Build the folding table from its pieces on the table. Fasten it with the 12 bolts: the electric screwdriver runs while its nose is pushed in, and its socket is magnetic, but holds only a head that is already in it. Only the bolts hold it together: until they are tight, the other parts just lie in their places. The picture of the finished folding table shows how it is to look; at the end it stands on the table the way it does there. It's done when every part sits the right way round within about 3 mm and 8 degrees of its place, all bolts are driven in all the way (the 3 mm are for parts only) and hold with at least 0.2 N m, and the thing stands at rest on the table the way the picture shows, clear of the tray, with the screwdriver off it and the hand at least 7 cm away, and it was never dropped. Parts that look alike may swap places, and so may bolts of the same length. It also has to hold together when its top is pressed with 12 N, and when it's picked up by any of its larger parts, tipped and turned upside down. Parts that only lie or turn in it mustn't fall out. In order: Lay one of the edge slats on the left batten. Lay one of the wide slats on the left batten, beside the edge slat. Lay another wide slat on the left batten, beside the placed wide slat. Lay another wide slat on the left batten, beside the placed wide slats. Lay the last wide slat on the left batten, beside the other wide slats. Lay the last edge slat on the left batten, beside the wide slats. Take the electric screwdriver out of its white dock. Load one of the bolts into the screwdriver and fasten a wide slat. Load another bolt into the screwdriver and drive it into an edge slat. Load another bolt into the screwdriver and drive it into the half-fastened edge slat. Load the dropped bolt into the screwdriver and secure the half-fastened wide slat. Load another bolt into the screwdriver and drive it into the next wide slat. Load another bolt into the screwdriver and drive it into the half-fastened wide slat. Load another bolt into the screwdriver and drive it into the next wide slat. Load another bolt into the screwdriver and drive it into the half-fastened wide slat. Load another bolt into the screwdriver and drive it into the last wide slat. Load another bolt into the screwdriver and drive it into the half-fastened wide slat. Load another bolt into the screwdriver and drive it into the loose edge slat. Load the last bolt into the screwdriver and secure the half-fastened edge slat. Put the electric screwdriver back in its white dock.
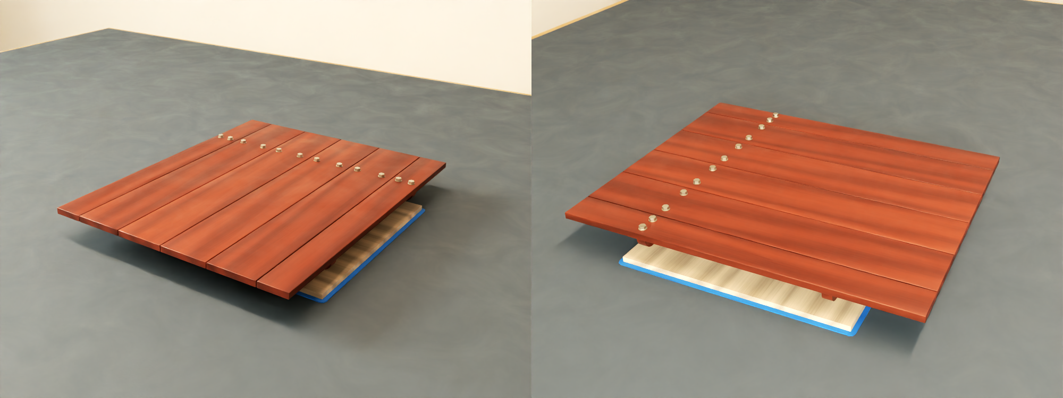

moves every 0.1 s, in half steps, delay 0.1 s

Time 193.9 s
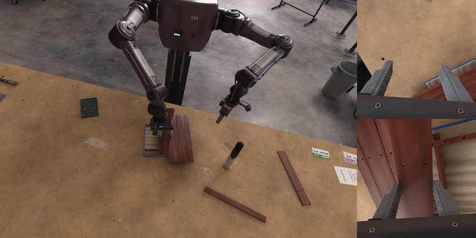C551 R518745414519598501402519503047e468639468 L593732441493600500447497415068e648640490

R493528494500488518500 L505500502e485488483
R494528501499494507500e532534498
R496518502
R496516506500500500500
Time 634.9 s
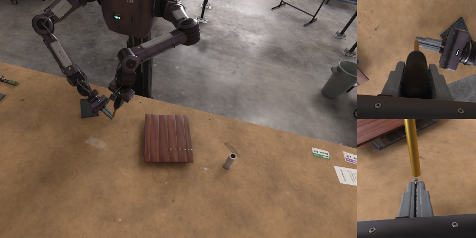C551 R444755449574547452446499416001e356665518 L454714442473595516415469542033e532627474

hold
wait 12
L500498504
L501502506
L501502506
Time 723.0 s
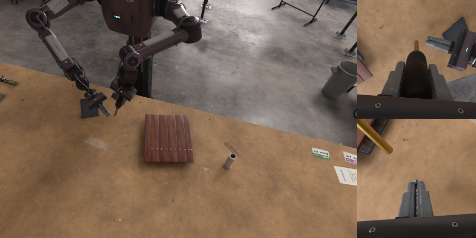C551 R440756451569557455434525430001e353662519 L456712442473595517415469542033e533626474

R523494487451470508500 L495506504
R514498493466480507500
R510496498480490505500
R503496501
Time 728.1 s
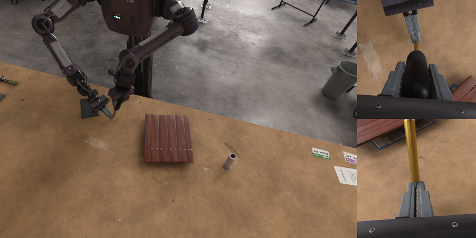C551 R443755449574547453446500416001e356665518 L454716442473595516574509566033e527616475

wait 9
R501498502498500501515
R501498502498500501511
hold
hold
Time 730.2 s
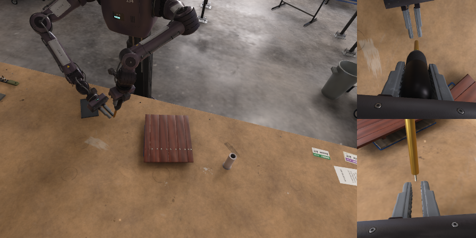C551 R441752451574547452445501416012e352663520 L456713440474595516569507572033e528615476

R475478527536522492500 L528486476508458489500
R474486525550532490500 L533492471509448487500
R475498527561540489500 L536496468508444485500
R475504532567548488500 L536496468508442485500
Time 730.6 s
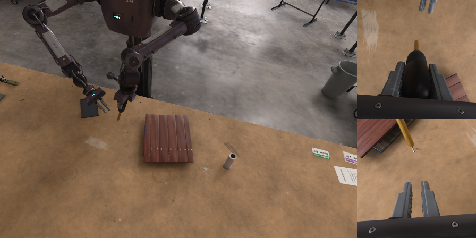C551 R435749456567559455429534438012e345657525 L463712434478597513538496593033e530617475

R472508535572556488500 L534496469508440485500e487506495
R472508535570562489500 L534494469508440485500
R473508532566564491500 L535494470507440486500
R475508532561566494500e501496497 L535496470506442489500
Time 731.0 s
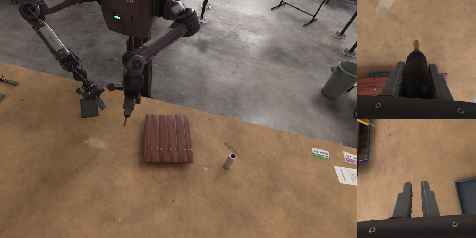C551 R429751463554576464419558501012e342656528 L471711426484598510491488599033e529618475

R474506530556568496500 L535496470504444489500
R474504530555572499500 L535494470504442489500
R472506535553576500500 L537496470503440488500
R471506533549580501500e510504489 L536496468503440488500
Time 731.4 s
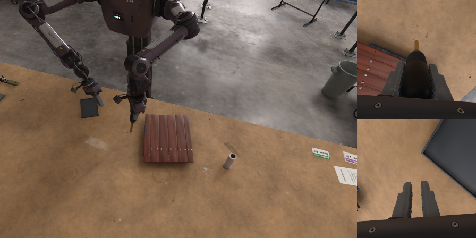C551 R423753470538589473439546565012e342656529 L479711418488599507447488584033e528621474

R470508534546582505500 L534496469502440490500
R472506535541580507500 L536494468500438491500
R475504536536578510500 L536492468499438489500
R474504534533582513500e522510476 L536492468499438489500
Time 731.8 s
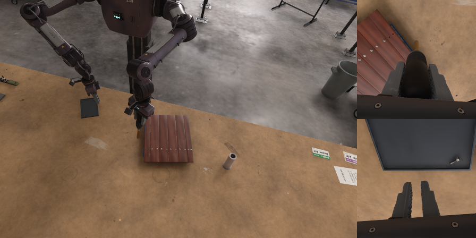C551 R415754478518597486498514599012e344658526 L488710409495600503410494544033e526623473

R472506535529586515500 L535494470498440492500
R475504532523578516500 L531496472497444495500
R480502527518566514500 L527500477497452495500
R486500518512548512500 L523504483497462495500
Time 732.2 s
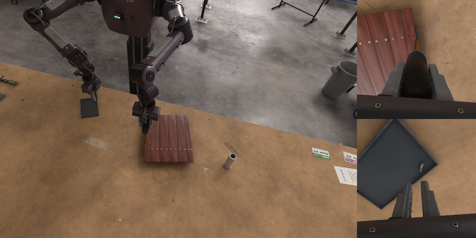C551 R410755484503600497551501586012e348661523 L494711402499600500400499505033e521626472

R491500513508532507500 L517508490498474496500
R494500507504516505500 L507510497499486498500
L503506501
R501498502500500500500
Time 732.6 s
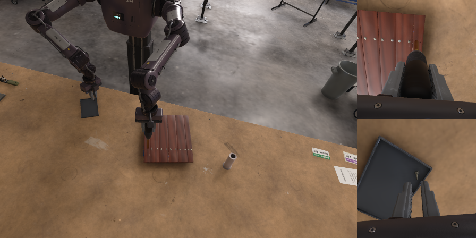C551 R409756485500600500559500580012e350662522 L496713400500600500400500495033e519629471

R499498503
hold
hold
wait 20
L502498508
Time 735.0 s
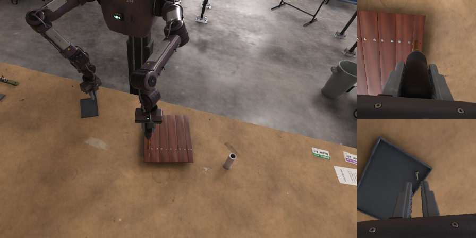C551 R409756485500600500559500580012e350662522 L496713401500600500400500496033e519629471

R500504504503500496500 L501500513e497496499
R496508506506500495500 L501500515
R491516509509500491500 L501500513
R492522511515500489500 L502502508
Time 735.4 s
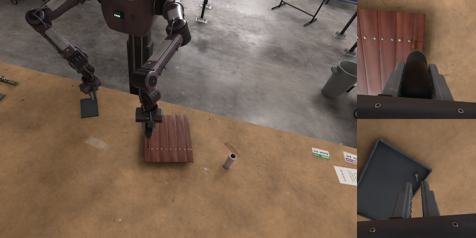C551 R408759486505600506559492580012e350662523 L496714402500600500400500496033e521628471

R491520509511500490500 L500500504
R494516507506500495500
R496512506 L500498504
R500510504502500499500 L500500504
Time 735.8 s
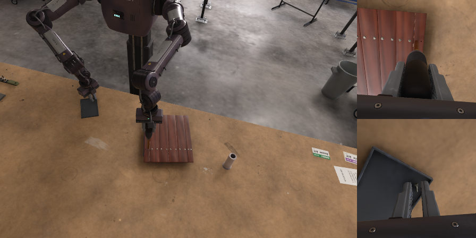C551 R407762487508599511559486580012e350663524 L496715402500600500400500495033e521628471

R501508502
R501504502
hold
hold
hold
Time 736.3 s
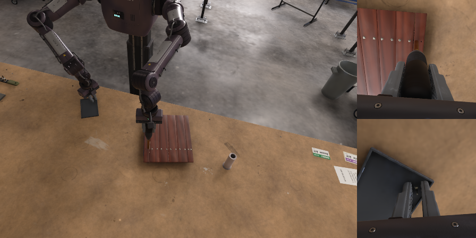C551 R407763487509599511559486580012e350664523 L496715402500600500400500496033e521629471

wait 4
L501498506
L501500506
L500502504
L500504504
L500506504
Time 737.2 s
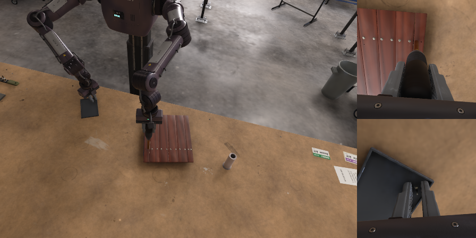C551 R407763487509599511559486580012e350664524 L496716402500600500400500495033e521629471

L501506506
L503510505
L502512504
L500512504
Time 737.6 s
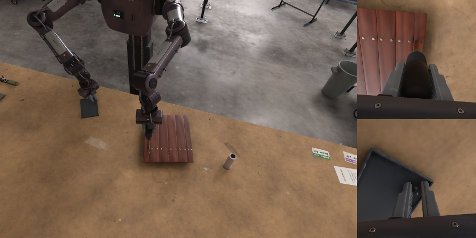C551 R407763487509599511559486580013e350664523 L496717402500600500400500495033e521630471

L500512504499500498500
hold
R501500502500500500497
L504508503
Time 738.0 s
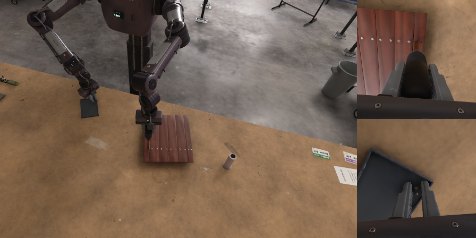C551 R407763487509599511559486580013e351664523 L496718402500600500400500495033e520630471

L501510502
hold
R500500500
hold
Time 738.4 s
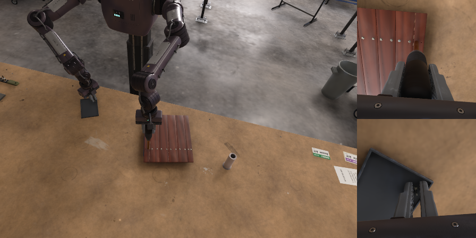C551 R407763487509599511559486580009e351664523 L496717402501600500400501495033e519630471

L503514505
hold
R500500500500500500503
R500500500500500500497 L504514503
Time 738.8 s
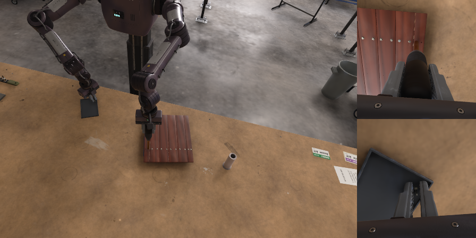C551 R407763487509599511559486580009e351664523 L496718402501600499400501495033e520630471

hold
hold
R500500500500500500504
R500500500500500500490
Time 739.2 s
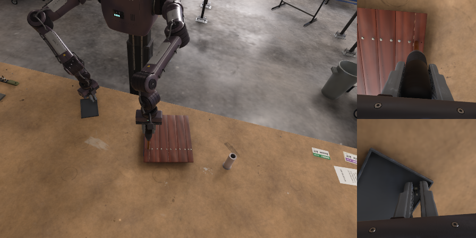C551 R407763487509599511559486580007e350664523 L496718402501600500400500495033e520631471

R501500502500500500497
hold
hold
R501500502500500500507
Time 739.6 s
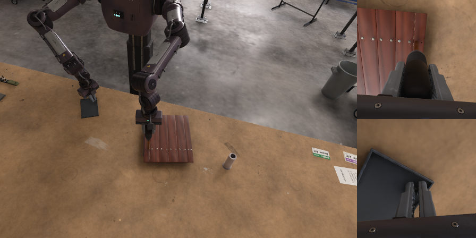C551 R407763487509599511559486580006e350664524 L496718402501600500400501495033e520631471

hold
hold
R502496499
R499494498
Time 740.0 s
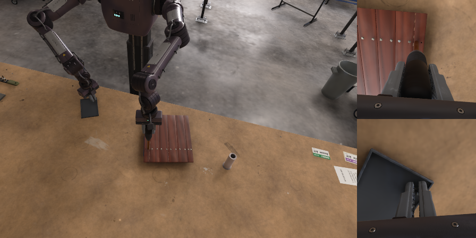C551 R407763487509599511559486580006e350664524 L496718402501600500400501495033e520631471

R494496496
R488498497
R486498498
R488500499
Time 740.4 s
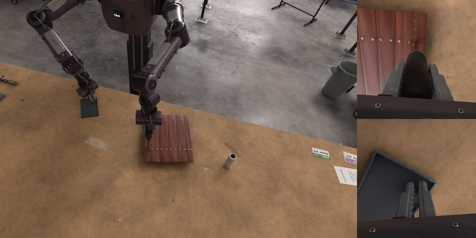C551 R405762487509599511559486580006e349663524 L496718402500600500400500495033e520631471

R493502499
R496504500500500500514
R498502501500500500507 L504510503
hold
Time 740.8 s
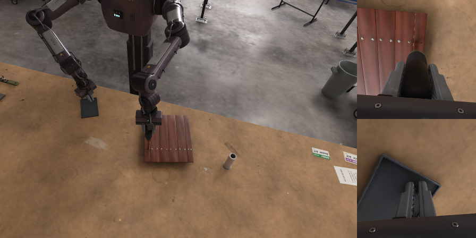C551 R403763486509599511559485580007e349663525 L496718402500600500400500495033e520631471

hold
hold
L502510504
R503496501
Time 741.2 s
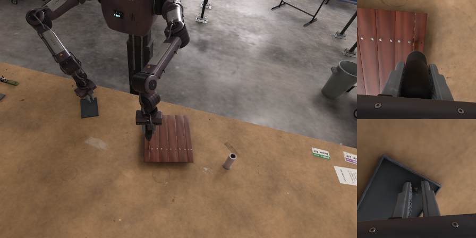C551 R403763486509599511559485580013e349663525 L496718402500600500400500495033e520631471

R503492501498500501500
R504484498495500504495
R508472494489500510500
R512466492485500511500 L502510504
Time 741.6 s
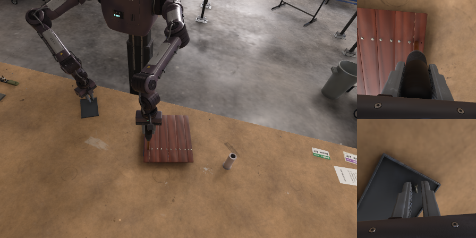C551 R404760486507599508559489580013e348662524 L496719402501600500400501495033e520631471

R510472493486500509504
R507482497492500506500
hold
R502498499498500501500
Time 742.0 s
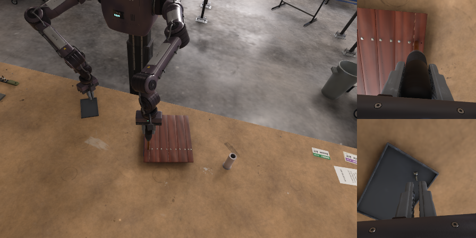C551 R406755484501600500559499580007e348661524 L496719402500600500400500494033e520631471

hold
R501500502
hold
hold
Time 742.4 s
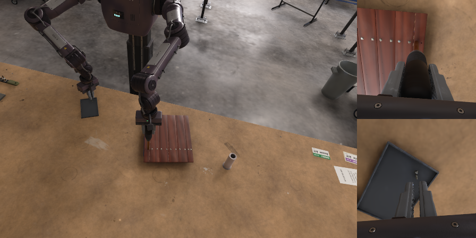C551 R406755484501600500560500580007e348661524 L496719402501600500400501495033e520631471

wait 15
R501502502 L503508505
R501506502 L503506505
R501512502 L503496505
R501518502 L502484504
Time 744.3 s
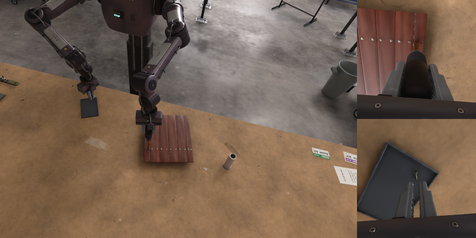C551 R406757484501600500560500580007e349661524 L496718402501600499400500495033e521630471

R501522502 L502474504
R499520503 L501458506e494474501
R500518504 L500456509
R501516506 L500466509
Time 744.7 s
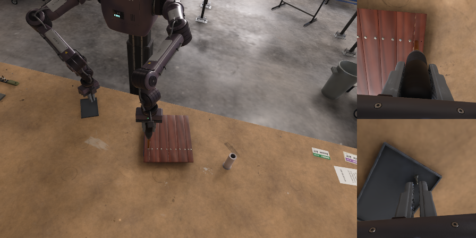C551 R406762484501600500560500580007e350663524 L496711402501600499400500495033e522625472

R500512504 L501480506
R500508500
hold
hold
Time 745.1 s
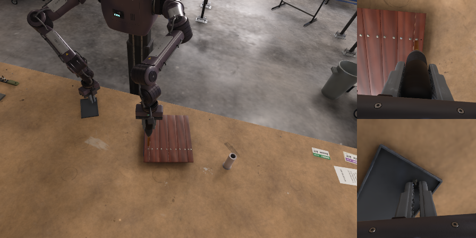C551 R406764485500600500560500580007e350664524 L496709402500600499400500495033e522625472

R500502500500500500503
R500502500500500500503
R500502500500500500503
R500502500500500500503
R500502500499500498503
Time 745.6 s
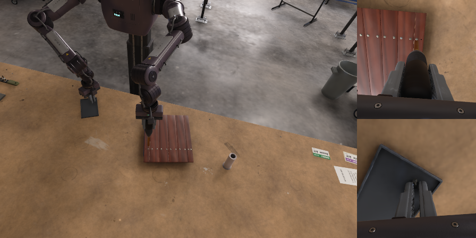C551 R406764485500600500559500580010e351664524 L496709402500600499400500495033e522625472

R498502501499500498490
hold
R498502501498500501500
hold
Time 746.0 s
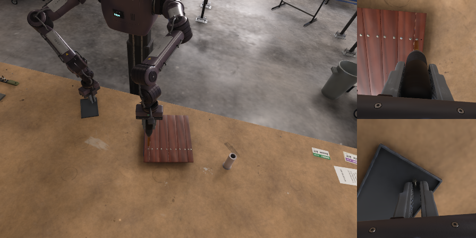C551 R406764484501600500559500580003e350664524 L496709402500600499400500495033e522625472

hold
hold
hold
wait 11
R499500503 L497496508
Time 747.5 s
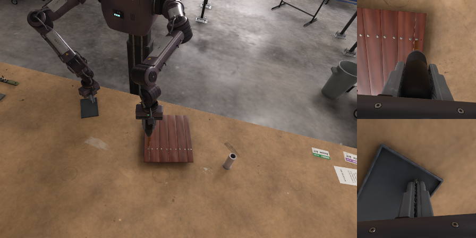C551 R406764484500600500559500580001e350664524 L496709402500600499400500495033e522625472

R499492503 L491496513501504502500
R501484502499494498500 L482494522503508505500e496494502
R506476495496480495500e492488497 L467494538504512509500e504484505
R514474487491464491500 L452496553505518511500
